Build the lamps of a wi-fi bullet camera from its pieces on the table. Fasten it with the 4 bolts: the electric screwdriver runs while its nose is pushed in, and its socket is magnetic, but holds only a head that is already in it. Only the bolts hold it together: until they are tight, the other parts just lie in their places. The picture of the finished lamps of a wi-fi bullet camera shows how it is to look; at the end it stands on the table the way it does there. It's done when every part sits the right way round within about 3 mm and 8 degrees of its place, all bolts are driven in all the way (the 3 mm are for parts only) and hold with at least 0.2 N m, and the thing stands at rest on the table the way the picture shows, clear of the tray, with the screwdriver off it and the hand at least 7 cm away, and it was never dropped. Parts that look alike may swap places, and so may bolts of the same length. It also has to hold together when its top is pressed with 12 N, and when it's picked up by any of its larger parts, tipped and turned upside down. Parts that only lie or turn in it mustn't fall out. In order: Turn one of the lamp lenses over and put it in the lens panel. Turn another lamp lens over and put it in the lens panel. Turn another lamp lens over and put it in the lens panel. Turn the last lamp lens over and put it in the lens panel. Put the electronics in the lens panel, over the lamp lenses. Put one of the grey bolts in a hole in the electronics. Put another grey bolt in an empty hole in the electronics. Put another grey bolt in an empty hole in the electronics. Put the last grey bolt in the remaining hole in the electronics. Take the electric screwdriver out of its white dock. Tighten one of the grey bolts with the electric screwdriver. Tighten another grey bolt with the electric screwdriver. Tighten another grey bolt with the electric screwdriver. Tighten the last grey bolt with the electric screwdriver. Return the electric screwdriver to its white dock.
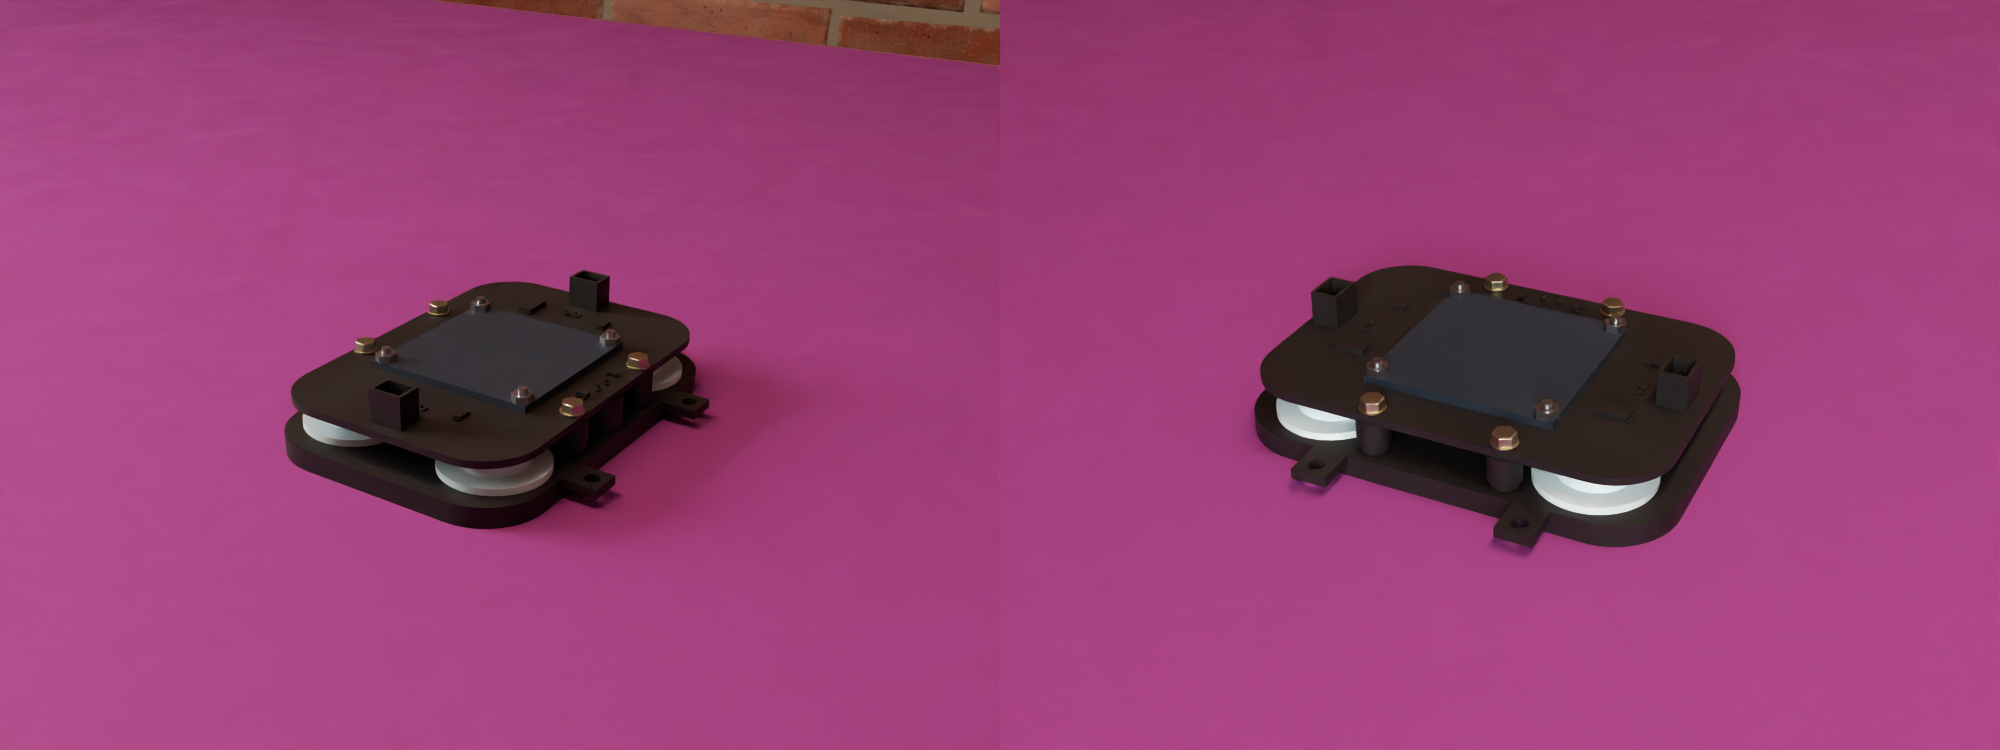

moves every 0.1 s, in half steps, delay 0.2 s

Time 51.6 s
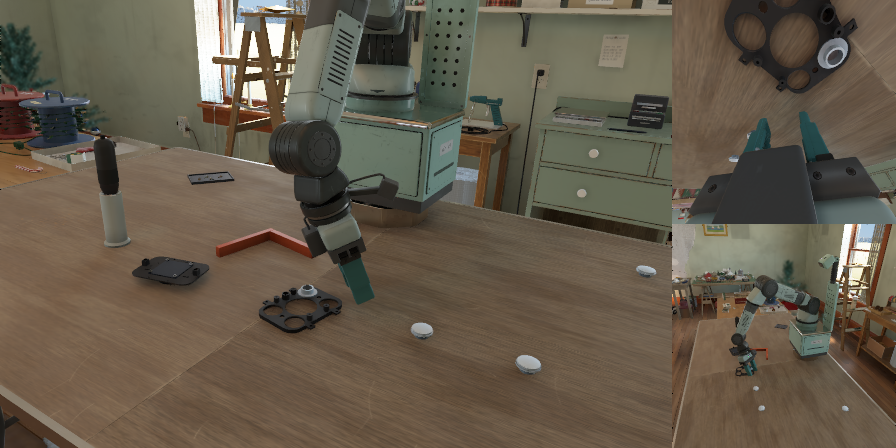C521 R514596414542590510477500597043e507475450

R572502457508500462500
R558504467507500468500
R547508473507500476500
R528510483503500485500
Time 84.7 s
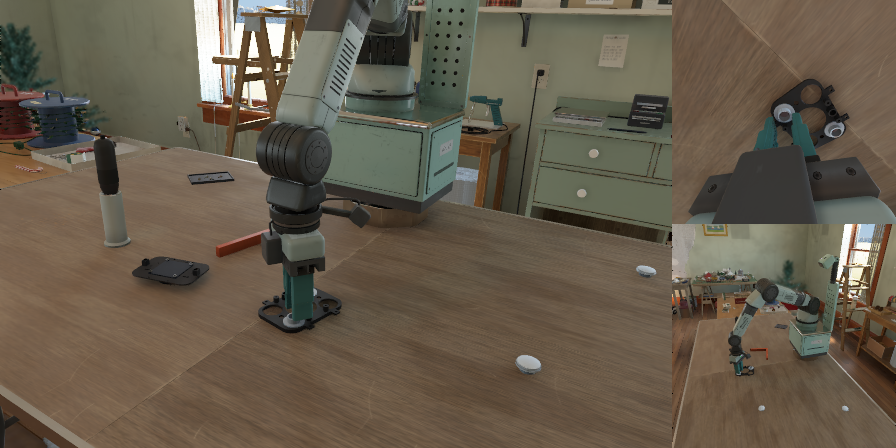C521 R489598407501600501463500593024e513474449

R583482476490480522500
R593494473486478524500
R595500472483476525500
R594500471483476525500
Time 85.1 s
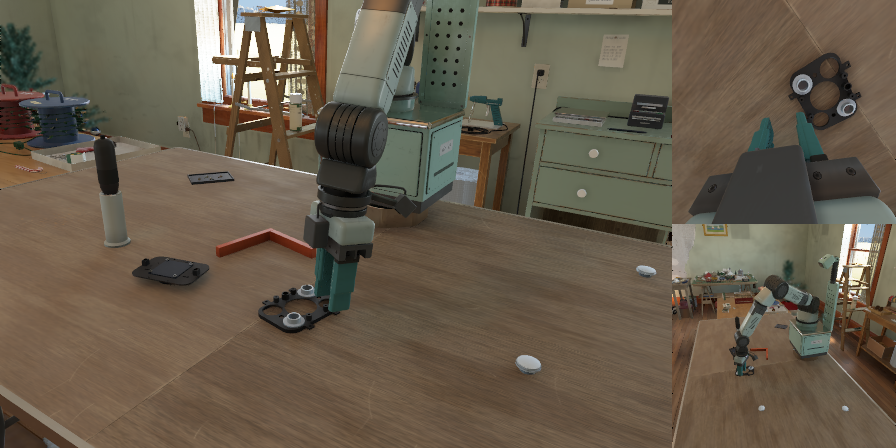C521 R505594403487599493451500587043e533470451

R595498469483476525500
R596496468482476524500
R593498468480476523500
R595502469478476522500
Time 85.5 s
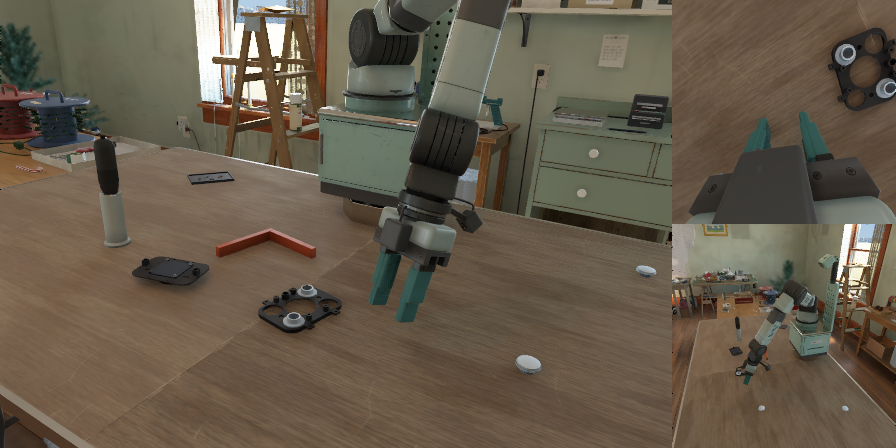C521 R527593395471593475435500576043e559474456

R594502471478478522500
R597500473477478521500
R594502474478476519500
R590504473476476518500
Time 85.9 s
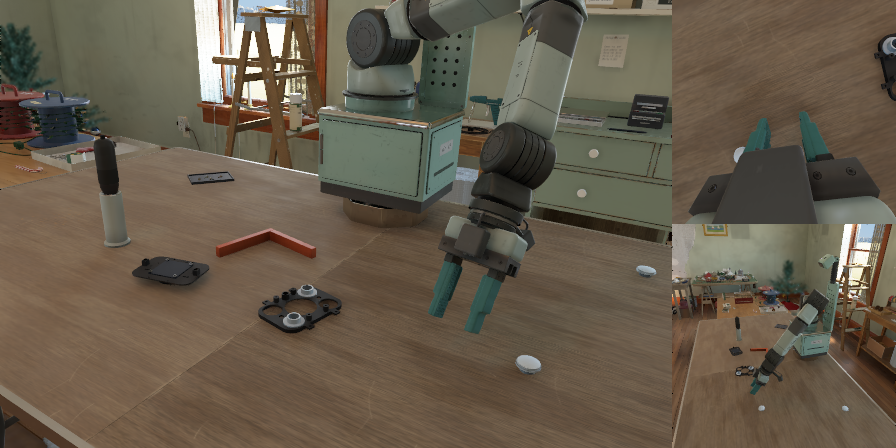C521 R547594389464582456423500564043e584485467

R576514476478480514500
R560524482483486511500
R535524487491492506500
R519522493495494504500
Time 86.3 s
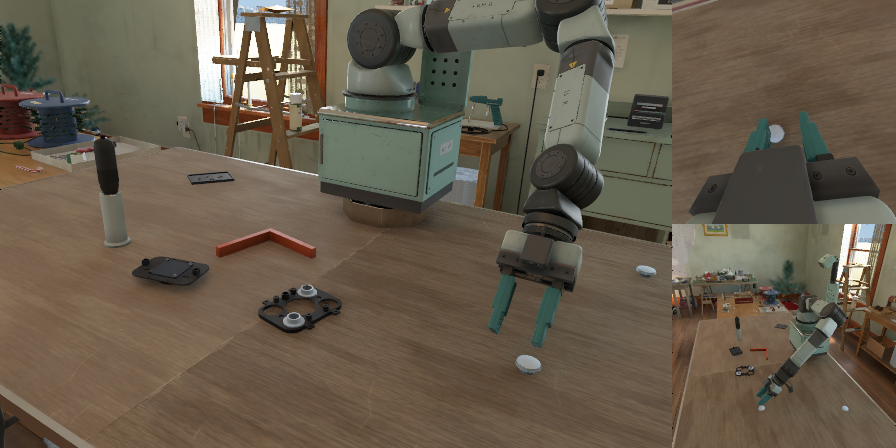C521 R560596385463573442416500554043e598501479

R505512496
hold
hold
hold
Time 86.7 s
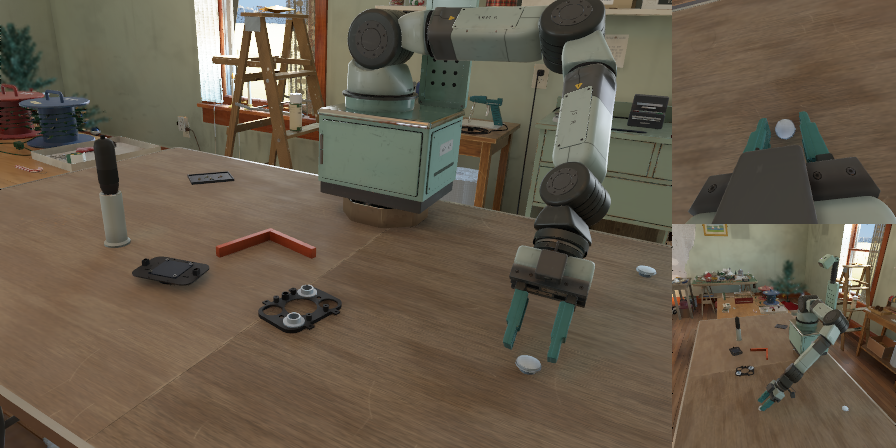C521 R563599384463571440415500552043e600506481

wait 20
R500502500
R500504500
R500512500
R500520500
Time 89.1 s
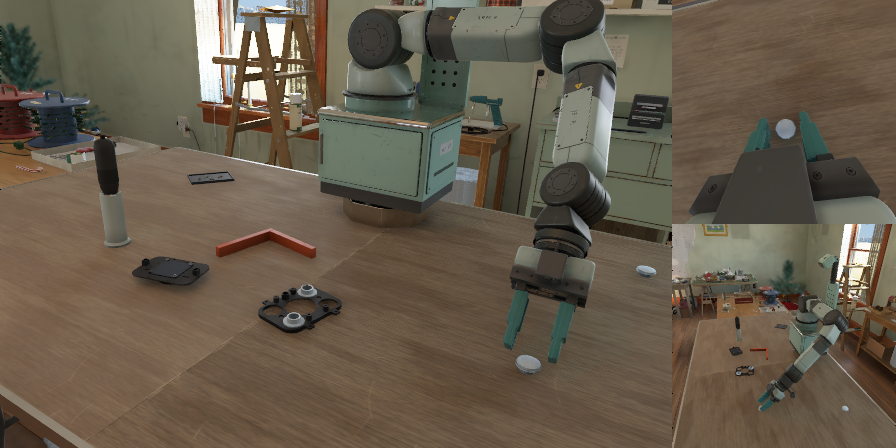C521 R563600384463571440415500552043e600506480

R500520500
R498514499
R500508500
R500504500
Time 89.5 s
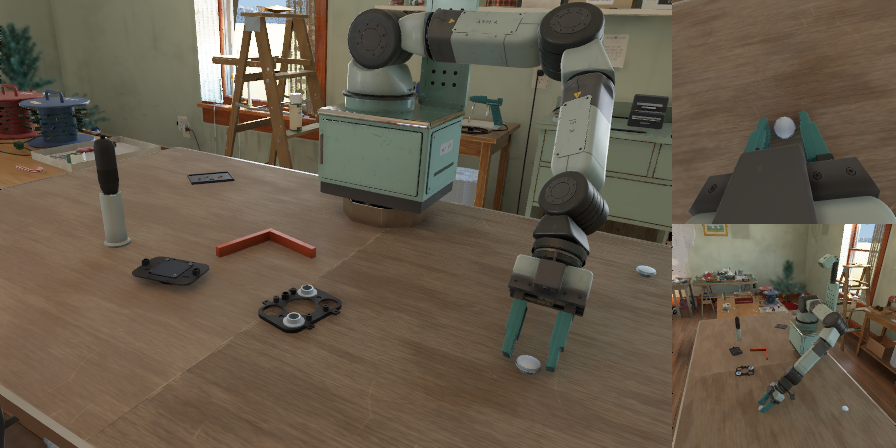C521 R562603384463571440415500552043e600509480

hold
R500500500500500500482
hold
hold
hold
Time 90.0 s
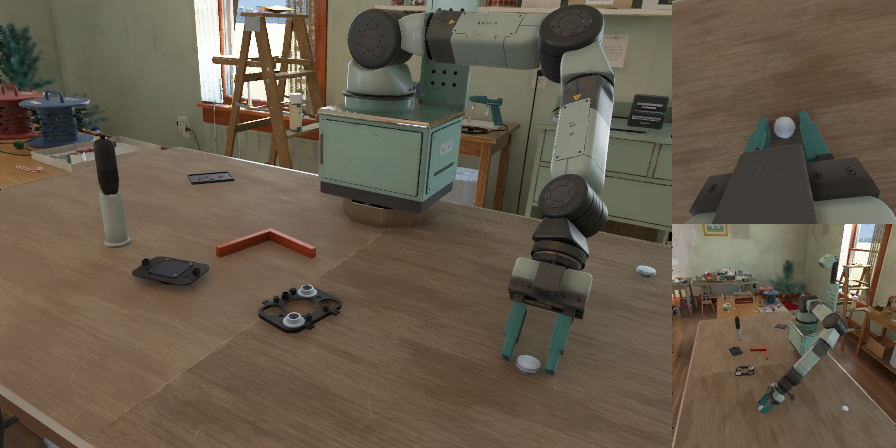C521 R563604384463571440415500552040e600510480

hold
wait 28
R498494499
R498486499
R495472504504500498500
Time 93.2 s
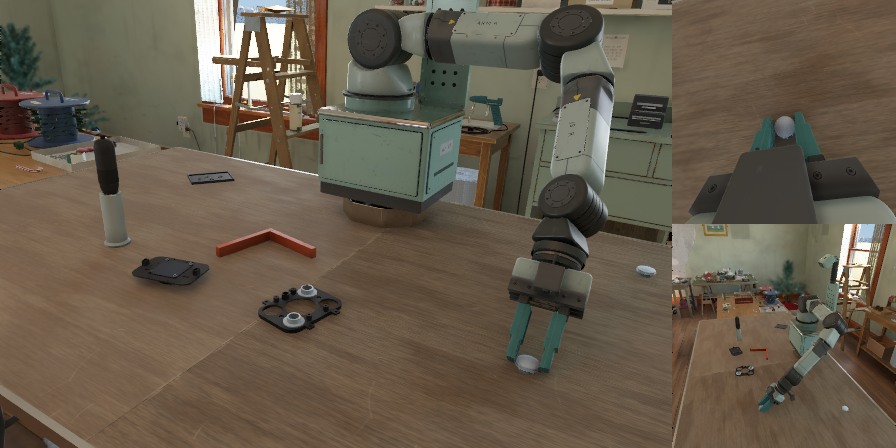C521 R562603384463571440415500552031e600510480

R488460511509498494500
R476464522519498489500
R466476533527496484500
R461490541531494482500
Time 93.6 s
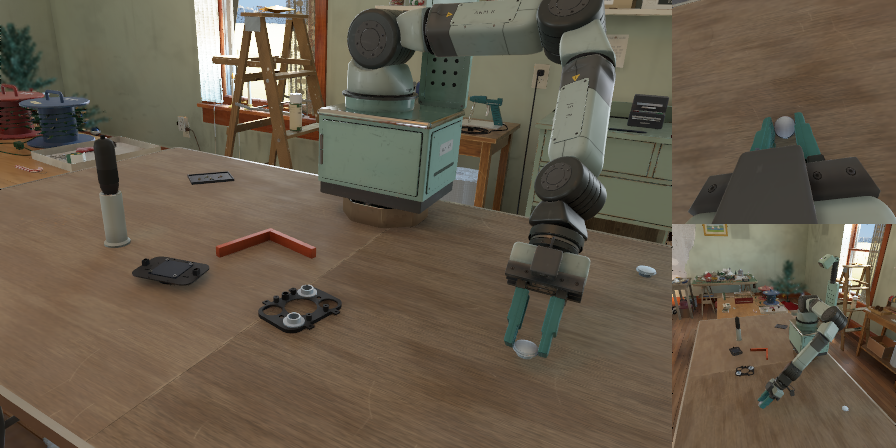C521 R560597386467576444414500551031e595496476

R457494546534492482500
R457498546537492481500
R456500545537492481500
R456500545537494481500
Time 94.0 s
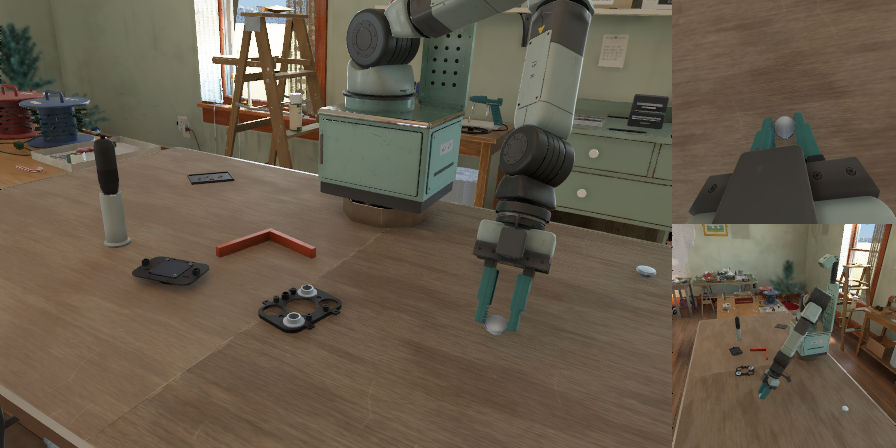C521 R552595395480590462412500547031e573475463

R456502545537494481500
R456500545537492484500
R457500546537492484500
R457500546537494484500
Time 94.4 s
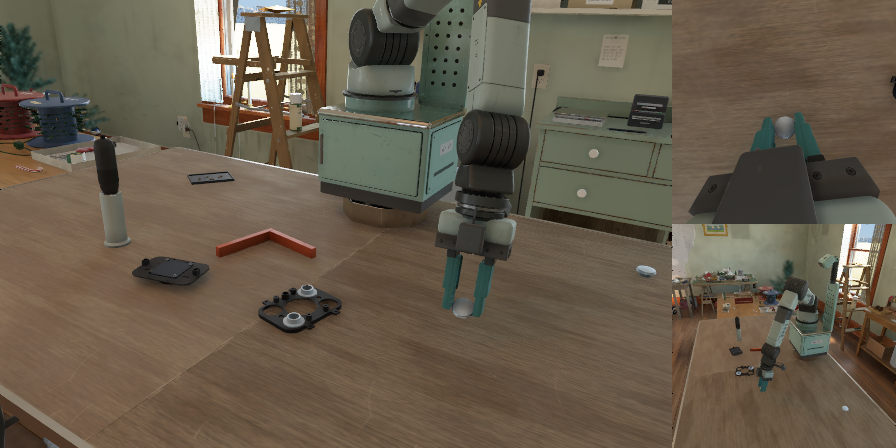C521 R543595405493599485409500542031e547467455

R456502548537494484500
R456502548537492484500
R455502547539492485500
R455502547539494485500
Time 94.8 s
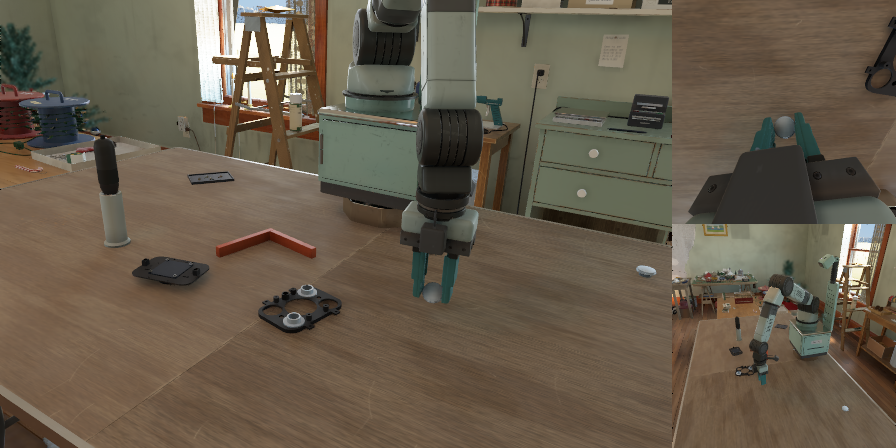C521 R534595414505599511407500537031e529468451

R456502548538494487500
R456504548538494487500
R457506546537492488500
R460518543535494490500
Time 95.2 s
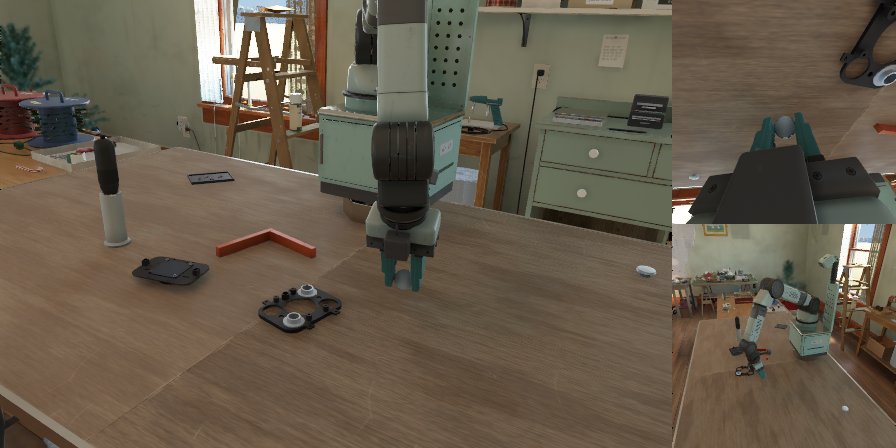C521 R525595424513592537405501533031e517474448

R467532536529494493500
R476536525521496494500
R487526513511498498500
R495516504
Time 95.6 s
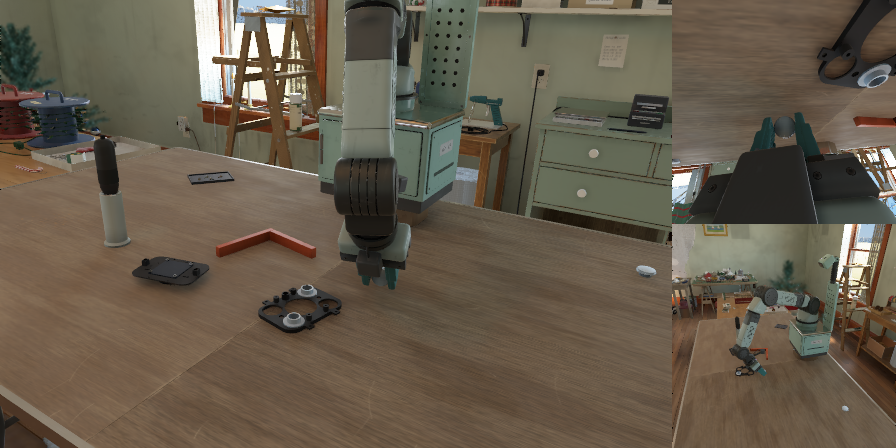C521 R518601432517581557404500529031e511486445

hold
hold
hold
hold
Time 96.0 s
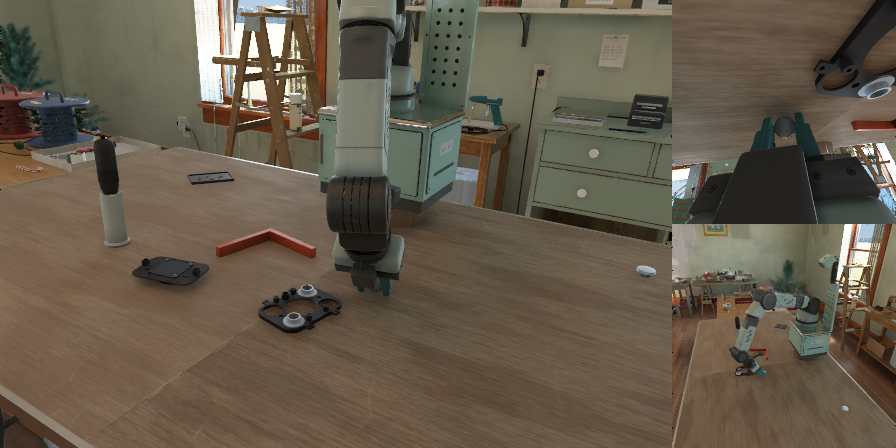C521 R517603432517580557404500529031e511488444

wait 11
R501504503
R501508503
R502510501501500498500
R501506498498500499500
R499504497493500503500
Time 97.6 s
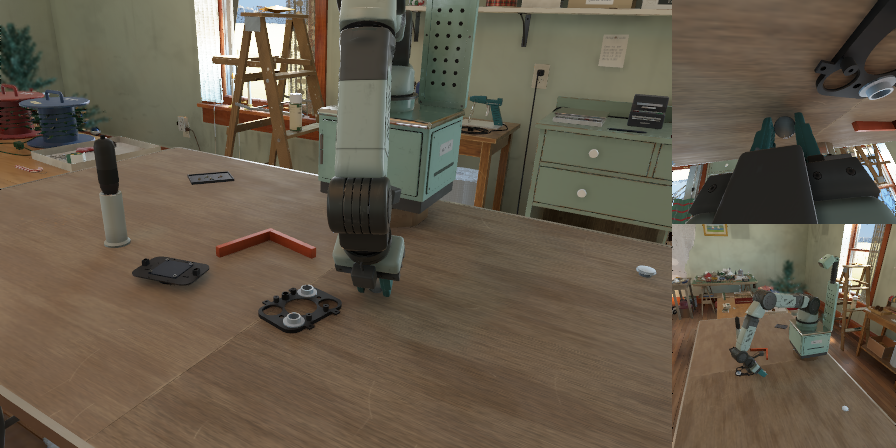C521 R518604432517580558404500529031e511489444

R499502494485500504500
R497502491478500504500
R495502489474500507500
R496504488472500510500
